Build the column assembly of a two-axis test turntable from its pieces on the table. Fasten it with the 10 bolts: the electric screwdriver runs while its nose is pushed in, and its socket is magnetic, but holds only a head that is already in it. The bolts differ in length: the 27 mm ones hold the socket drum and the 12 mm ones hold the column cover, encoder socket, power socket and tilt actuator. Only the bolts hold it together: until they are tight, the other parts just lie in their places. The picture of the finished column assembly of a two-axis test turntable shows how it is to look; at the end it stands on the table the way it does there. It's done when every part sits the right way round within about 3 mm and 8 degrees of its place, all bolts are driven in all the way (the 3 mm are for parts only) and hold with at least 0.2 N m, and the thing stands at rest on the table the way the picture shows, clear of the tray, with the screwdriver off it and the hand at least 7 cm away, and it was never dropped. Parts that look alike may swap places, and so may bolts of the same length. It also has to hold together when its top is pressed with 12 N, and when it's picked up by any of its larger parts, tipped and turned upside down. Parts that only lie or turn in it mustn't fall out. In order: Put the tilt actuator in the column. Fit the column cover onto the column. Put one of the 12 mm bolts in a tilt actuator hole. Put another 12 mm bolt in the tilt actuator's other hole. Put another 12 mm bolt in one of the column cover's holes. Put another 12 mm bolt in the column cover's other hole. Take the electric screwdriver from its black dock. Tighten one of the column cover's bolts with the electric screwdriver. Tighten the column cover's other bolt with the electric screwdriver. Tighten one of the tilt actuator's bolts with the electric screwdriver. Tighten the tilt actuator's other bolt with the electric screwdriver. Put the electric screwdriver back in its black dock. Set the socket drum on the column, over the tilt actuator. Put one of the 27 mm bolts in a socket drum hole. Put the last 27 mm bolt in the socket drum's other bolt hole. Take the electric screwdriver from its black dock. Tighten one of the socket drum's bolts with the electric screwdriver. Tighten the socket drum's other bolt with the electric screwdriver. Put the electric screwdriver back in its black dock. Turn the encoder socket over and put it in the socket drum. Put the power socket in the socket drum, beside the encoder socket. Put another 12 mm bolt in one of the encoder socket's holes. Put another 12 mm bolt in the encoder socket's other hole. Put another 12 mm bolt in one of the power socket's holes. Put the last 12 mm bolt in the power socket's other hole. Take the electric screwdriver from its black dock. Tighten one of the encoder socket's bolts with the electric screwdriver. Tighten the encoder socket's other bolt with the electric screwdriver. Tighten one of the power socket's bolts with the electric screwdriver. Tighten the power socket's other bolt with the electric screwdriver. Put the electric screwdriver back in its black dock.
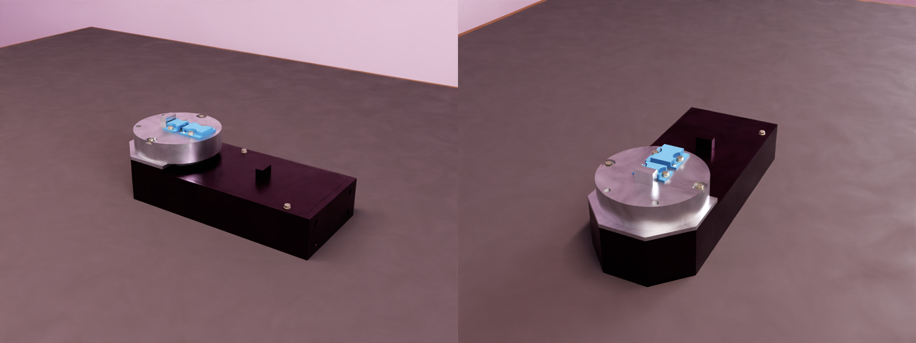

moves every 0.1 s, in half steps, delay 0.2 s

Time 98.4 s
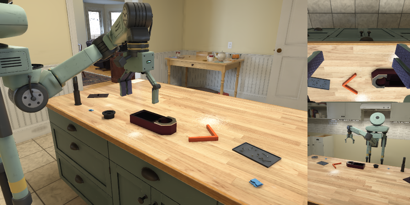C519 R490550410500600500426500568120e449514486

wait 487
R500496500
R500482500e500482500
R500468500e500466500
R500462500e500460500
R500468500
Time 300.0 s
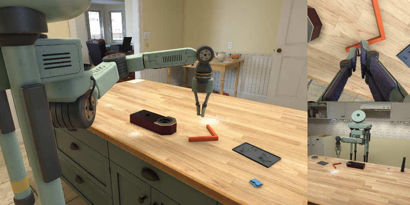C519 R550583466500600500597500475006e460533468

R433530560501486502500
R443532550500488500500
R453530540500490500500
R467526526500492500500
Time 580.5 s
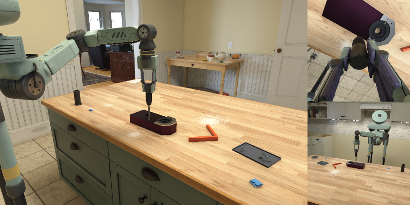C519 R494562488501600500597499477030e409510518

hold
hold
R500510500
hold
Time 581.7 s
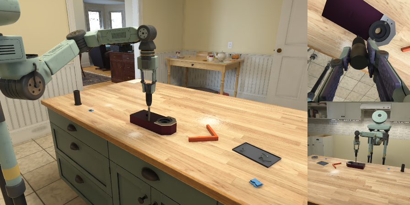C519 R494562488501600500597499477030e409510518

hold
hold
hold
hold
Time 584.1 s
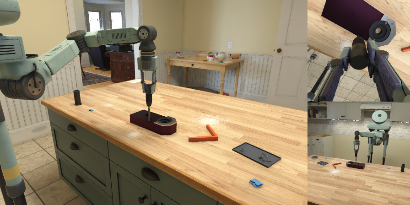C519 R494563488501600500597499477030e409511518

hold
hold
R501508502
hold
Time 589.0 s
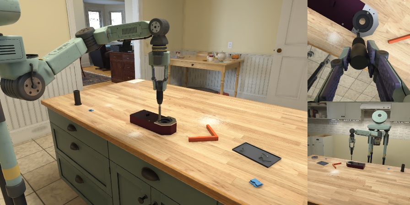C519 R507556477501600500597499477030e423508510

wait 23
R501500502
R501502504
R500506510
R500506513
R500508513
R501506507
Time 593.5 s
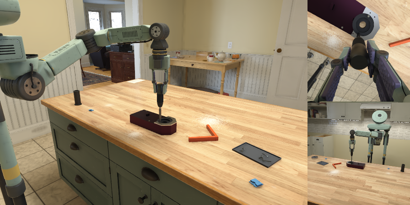C519 R507561479501600500597499478030e423510511

hold
hold
hold
hold
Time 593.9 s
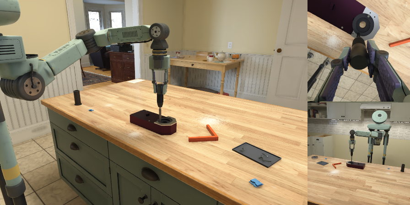C519 R508561479501600500597499478030e423510511

hold
hold
hold
hold
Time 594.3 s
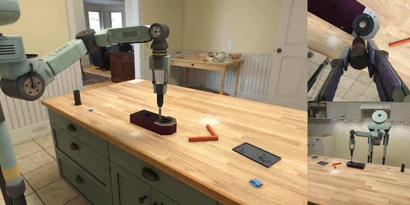C519 R507561479501600500597499478030e423510511

R501508502
hold
hold
hold
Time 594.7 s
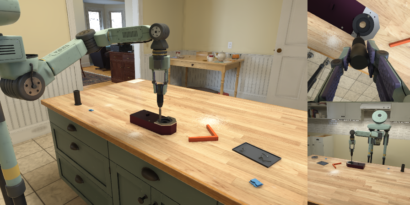C519 R508561479501600500597499478030e423510511

hold
hold
hold
R500508500
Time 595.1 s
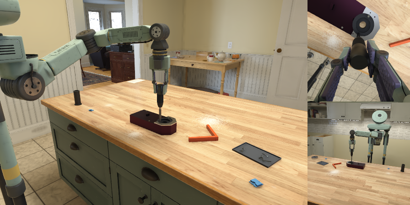C519 R508561479501600500597499478030e423510511

hold
hold
R498506501
hold
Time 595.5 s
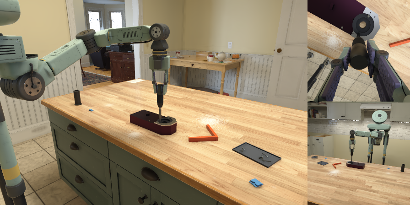C519 R508561479501600500597499478030e423510511

R500508500
R500508500
hold
hold
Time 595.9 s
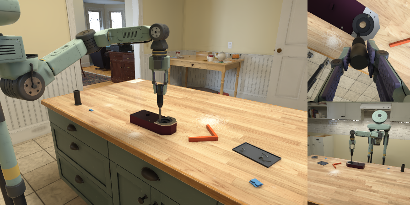C519 R508561479501600500597499478030e423510511

hold
hold
hold
hold
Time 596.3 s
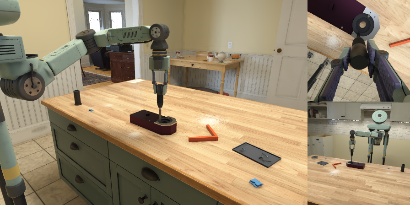C519 R507561479501600500597499478030e423510511

hold
R498508501
hold
hold
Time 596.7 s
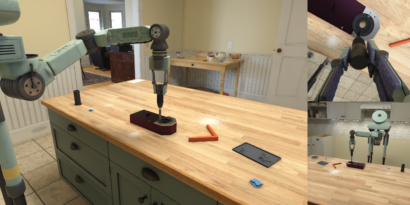C519 R507561479501600500597499478030e423510511

R501508502
hold
hold
hold
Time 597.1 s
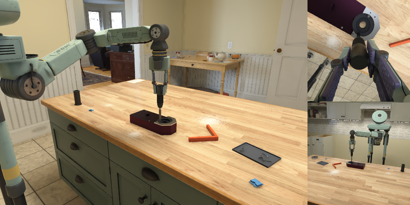C519 R507562479501600500597499478030e423510511

hold
hold
hold
R501508502
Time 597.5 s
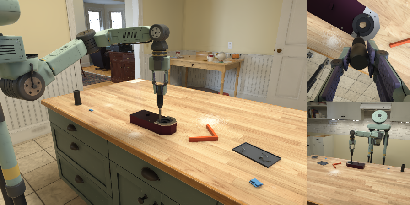C519 R508562479501600500597499478030e423510511

hold
hold
hold
hold
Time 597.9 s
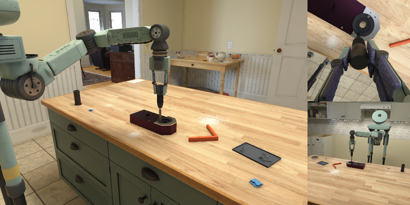C519 R508562480501600500597499478030e423510511

hold
hold
hold
hold
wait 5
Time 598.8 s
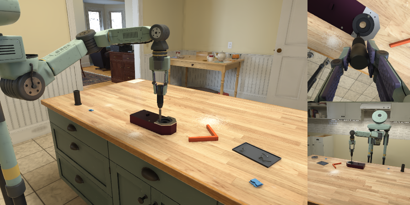C519 R508562480501600500597499478030e423510511

hold
hold
hold
hold
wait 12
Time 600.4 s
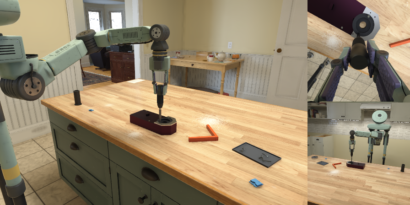C519 R508562480501600500597499478030e423510511

hold
R500504500
R500498500
R500492500
R501488502
R500478503
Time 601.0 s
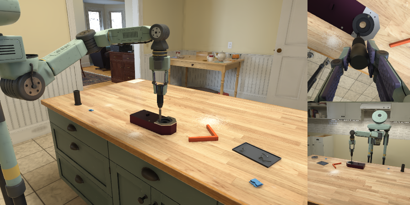C519 R508561480501600500597499478030e423510511

R501468502
R509468508
R527476525
R538486536
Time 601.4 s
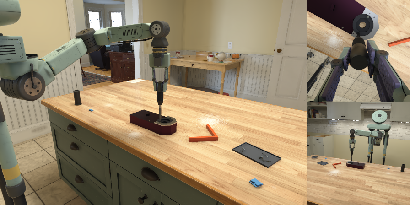C519 R508557480501600500597499477030e423508510

R541496539
R536502533
R526506523
R514508512
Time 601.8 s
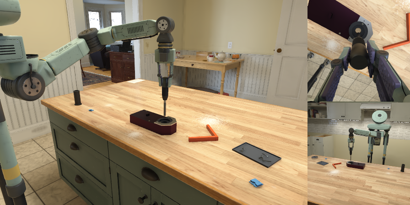C519 R516554487500600500597500478030e429509507

R507506505
R503504500
hold
hold
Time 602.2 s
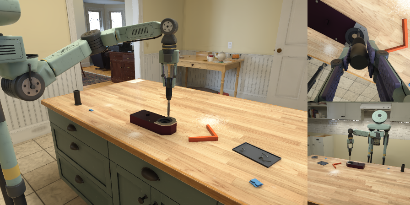C519 R518556490501600500597499477030e430510506

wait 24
R500500503
R502502506
R503506510
R503510510
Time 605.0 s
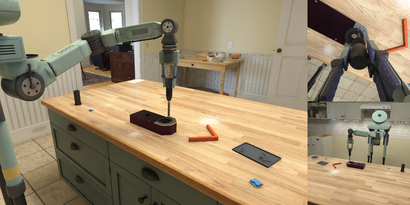C519 R518557490501600500597499477030e430511507

R499510508
R498506504
R498504501
R500504500
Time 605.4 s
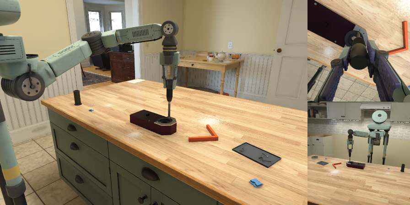C519 R519558492501600500597499478030e430512507

R500504500
R501502502
hold
hold
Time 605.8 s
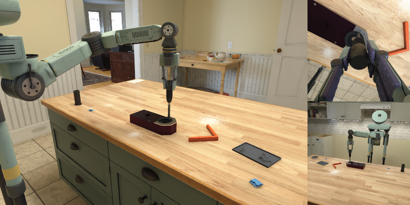C519 R519560492501600500597499477030e430512507

R500500500
R500502500
R500504500
R500506500
R500508500
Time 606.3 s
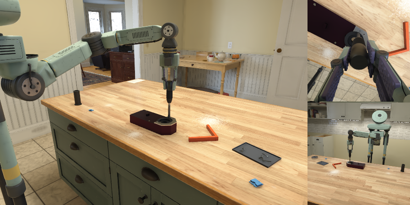C519 R519560492501600500597499477030e430512507

R498510501
hold
R498508501
hold
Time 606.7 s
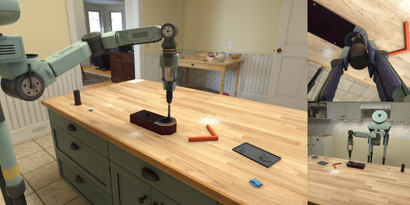C519 R519561492501600500597499477030e430513508

R500510500
hold
hold
hold
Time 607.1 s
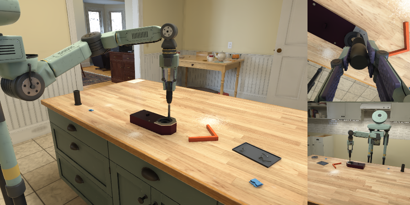C519 R519561492501600500597499477030e430513508

hold
hold
R501508502
hold
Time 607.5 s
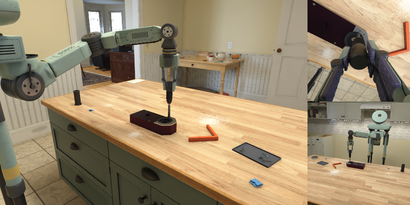C519 R519561492501600500597499477030e430513508

hold
hold
R498508501
hold
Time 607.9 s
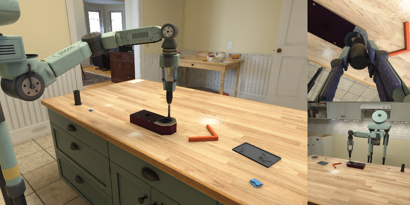C519 R519561492501600500597499477030e430513508

hold
R501508502
hold
hold
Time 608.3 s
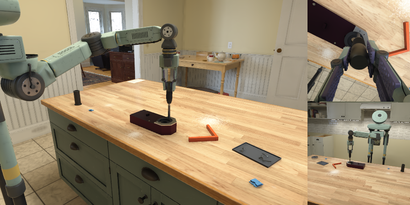C519 R519561492501600500597499477030e430513508

hold
hold
R500508500
hold
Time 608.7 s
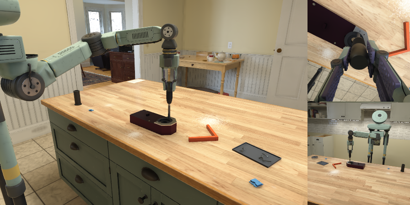C519 R519561492501600500597499477030e430513508

hold
R500508503
hold
hold
